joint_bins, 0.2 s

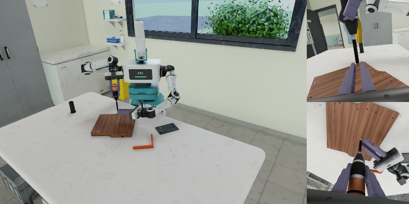R joints 112 36 -80 103 -94 89 -127, 531 -110 246, 52 14 -84, -26 97 0, 36. L joints 64 13 -61 52 -40 73 -87, 526 -97 111, -26 -96 -10, -97 26 0, 14. Torso joints 202. Base. Camera 1914 384 875, -89 -14 -44, -14 99 -4

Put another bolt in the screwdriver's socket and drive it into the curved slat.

128 128 128 128 128 128 128 0 132 136 128 126 129 138 135 19 128 128 128 128
